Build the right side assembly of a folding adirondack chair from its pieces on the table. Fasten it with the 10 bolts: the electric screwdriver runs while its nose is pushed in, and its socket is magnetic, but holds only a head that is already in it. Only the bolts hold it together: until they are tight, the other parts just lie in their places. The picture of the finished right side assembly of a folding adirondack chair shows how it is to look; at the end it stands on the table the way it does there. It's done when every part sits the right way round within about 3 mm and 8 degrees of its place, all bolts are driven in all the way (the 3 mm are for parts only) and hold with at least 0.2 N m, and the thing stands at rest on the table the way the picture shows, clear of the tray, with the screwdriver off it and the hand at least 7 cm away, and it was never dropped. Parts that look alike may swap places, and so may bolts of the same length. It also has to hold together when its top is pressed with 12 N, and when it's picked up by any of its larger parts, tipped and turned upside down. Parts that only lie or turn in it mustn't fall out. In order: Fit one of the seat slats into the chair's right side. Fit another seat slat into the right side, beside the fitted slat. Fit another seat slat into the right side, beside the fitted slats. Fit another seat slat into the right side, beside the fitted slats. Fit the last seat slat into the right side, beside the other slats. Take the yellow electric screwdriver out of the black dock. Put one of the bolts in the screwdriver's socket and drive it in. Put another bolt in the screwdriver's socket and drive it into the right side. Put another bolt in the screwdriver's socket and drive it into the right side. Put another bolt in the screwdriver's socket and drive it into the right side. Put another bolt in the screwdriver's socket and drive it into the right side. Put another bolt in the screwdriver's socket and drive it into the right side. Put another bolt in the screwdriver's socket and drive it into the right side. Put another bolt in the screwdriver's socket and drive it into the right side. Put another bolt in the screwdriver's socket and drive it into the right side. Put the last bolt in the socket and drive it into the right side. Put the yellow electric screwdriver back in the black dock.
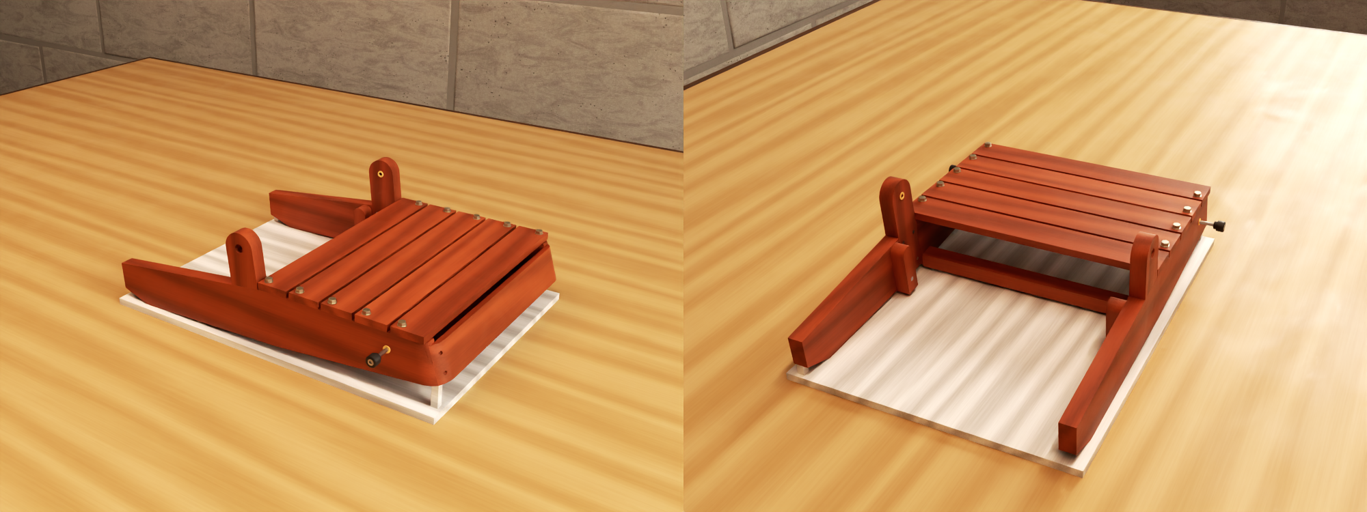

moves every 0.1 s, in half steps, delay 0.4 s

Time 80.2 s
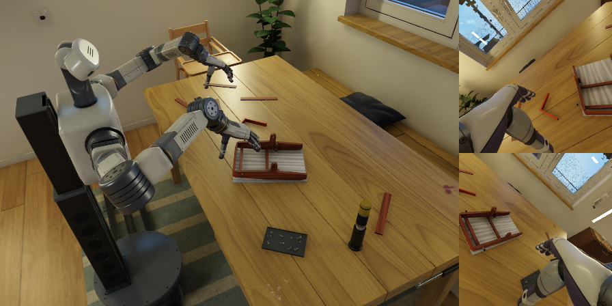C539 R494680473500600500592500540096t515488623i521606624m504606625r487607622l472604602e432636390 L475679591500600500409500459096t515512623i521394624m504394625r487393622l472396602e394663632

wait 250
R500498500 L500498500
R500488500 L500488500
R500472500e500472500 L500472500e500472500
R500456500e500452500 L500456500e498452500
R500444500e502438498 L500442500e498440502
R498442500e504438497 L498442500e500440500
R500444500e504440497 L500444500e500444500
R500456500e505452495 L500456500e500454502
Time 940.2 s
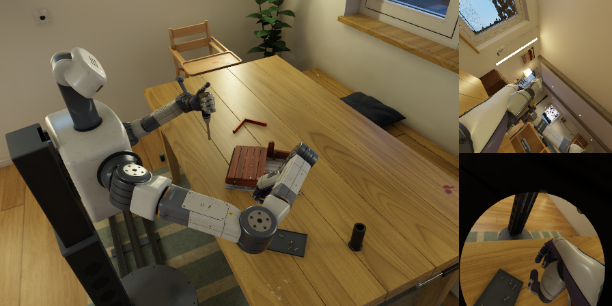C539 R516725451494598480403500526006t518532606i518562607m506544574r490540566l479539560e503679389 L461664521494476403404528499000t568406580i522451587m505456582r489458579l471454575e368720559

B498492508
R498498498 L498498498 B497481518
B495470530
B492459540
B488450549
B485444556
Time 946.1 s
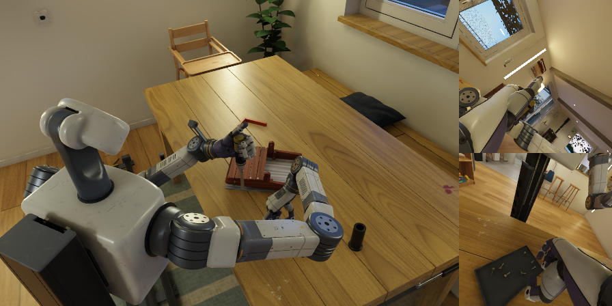C539 R527746447505598480403499474021t516522607i517572607m506544574r490540566l479539560e544687388 L498657442529476407411529465000t568406580i522451587m505456582r489458579l471454575e392717468

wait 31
R500504500t501505499i501490500
R500512498500502500500
R499524496500504500500t501505500i501495500
R503540491500506500500i500497500
R505550491500508500500
R505548491500506500500t500502500
R501538496502504500500t500504500
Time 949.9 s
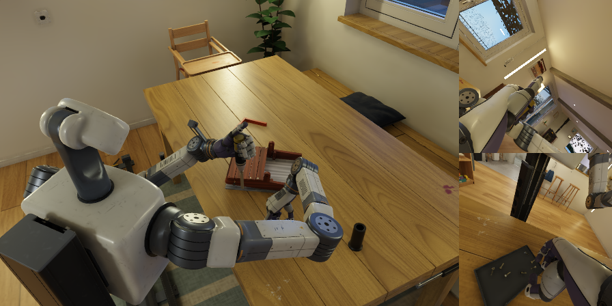C539 R527748447505598480403499475013t517526606i518564608m506544574r490540566l479539560e544687388 L498657442529476407411529465000t568406580i522451587m505456582r489458579l471454575e392717468

R499526496t500500499i500499499e500502500
R500518498t500503498i501496498m500500498r500501498l500500499
R502510500t500505497i501494497m500500497r500500497l501500497
R502510500t500506498i501494498m500500497
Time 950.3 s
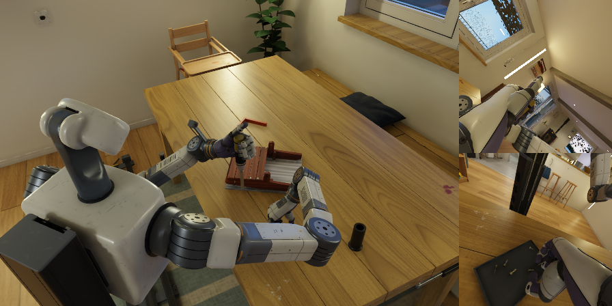C539 R528757445504598480402499479010t518528607i518562608m506544574r490540566l479539560e543691387 L498657442529476407411529465000t568406580i522451587m505456582r489458579l471454575e392717468

R502508500t500500502i499503502m500500502r500500502l500500501
R500506498t500498502m500500502r500500502
Rm500500502
Rt500498501m500500501
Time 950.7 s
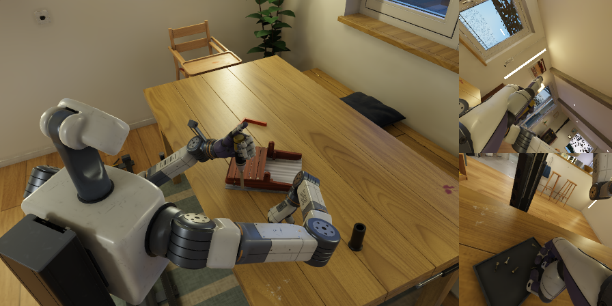C539 R528760445504598480402500480003t518533604i519558606m506544572r490540564l479539558e543691387 L498657442529476407411529465000t568406580i522451587m505456582r489458579l471454575e392717468

R500502500
Ri500502500
Rt500498501
hold
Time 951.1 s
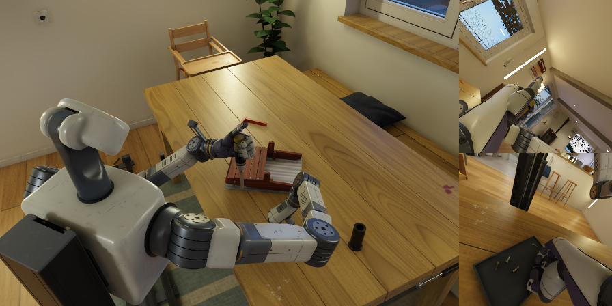C539 R528761445504598480402500480005t518533606i518561607m506544574r491540566l479539559e542692387 L498657442529476407411529465000t568406580i522451587m505456582r489458579l471454575e392717468

Ri500501501
Rt500498502
R500504498
R500506498t500500502i500498501
Rt500501500i500498500
Rt500504498i500496498m500500498r500500499l500500499
Rt501507497i501494497m500500497r500500497l501500497
Rt500506498m500500497
R500504500m500500497r500500497
Rt500502500i500498500m500500497r500500497l500500498
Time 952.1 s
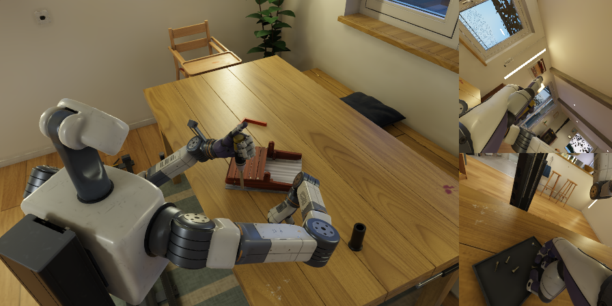C539 R528761445504598480402500480005t518532606i518562608m506543574r491540566l479539559e542692387 L498657442529476407411529465000t568406580i522451587m505456582r489458579l471454575e392717468

Rt500502500m500500497l500500498
Rt500502500i500498500m500500497r499500497l500500498
Rt500502500i500498500m500500497r499500497l501501498
Rt500502500i500498500m500500497l500501498
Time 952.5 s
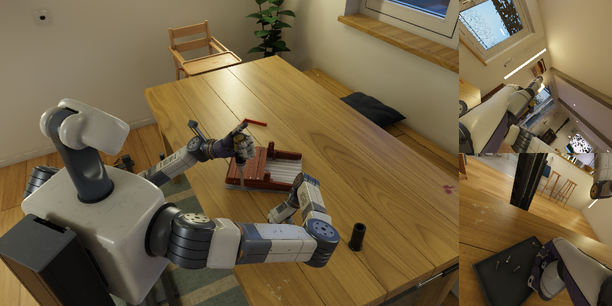C539 R528762445504598480402500480000t518539603i519556605m507543571r491540563l479539557e542692387 L498657442529476407411529465000t568406580i522451587m505456582r489458579l471454575e392717468

Ri500498500m500500497r500501498l500501498
Rt500503500i501497500l500501498
Rm500501498r500501499
Rr500501499l500501499
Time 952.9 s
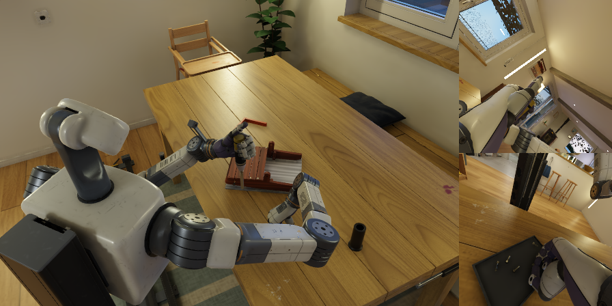C539 R528762445504598480402500480000t518540603i519555605m507544567r490540559l479540554e542692387 L498657442529476407411529465000t568406580i522451587m505456582r489458579l471454575e392717468

Rt500504499i500496499m500501499r500501499
Rr500501499
Rr500502499
hold
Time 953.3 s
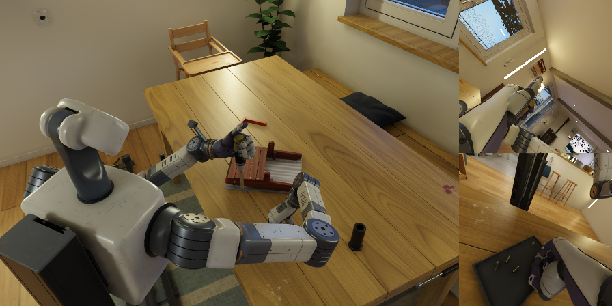C539 R528762445504598480402500480000t519541604i520554606m507544564r490541557l479541552e542692387 L498657442529476407411529465000t568406580i522451587m505456582r489458579l471454575e392717468

R502502500
R502498500
R502492500t500505498
R500482500i501495498
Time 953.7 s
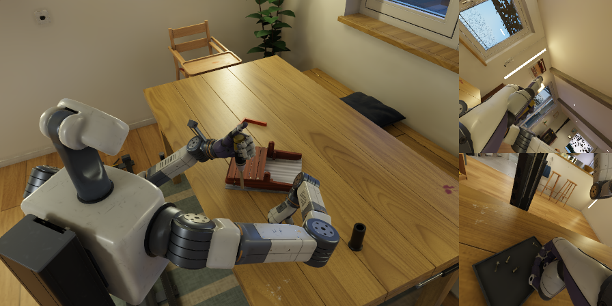C539 R528761445504598480402500480000t518541605i519554606m507545563r490542556l478542551e542692387 L498657442529476407411529465000t568406580i522451587m505456582r489458579l471454575e392717468

R498472500 L500498498
R498466500i501495497
R500464500
R500470500
